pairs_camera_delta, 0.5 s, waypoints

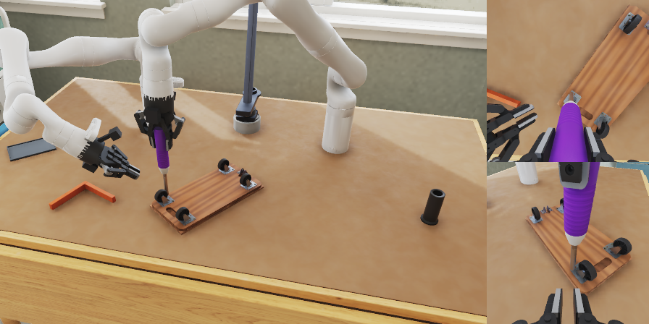R -318 25 1275, 76 47 45, 13 57 -81, 12. L -223 -57 1218, -6 82 56, 97 17 -15, 35. Camera 868, 0 -82 -57

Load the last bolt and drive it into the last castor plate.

R: position x=+0 y=+0 z=+0 rotation rx=+0.0 ry=+0.1 rz=-0.1 | L: position x=+0 y=+2 z=+1 rotation rx=+0.0 ry=+0.0 rz=-0.1 grip=-10
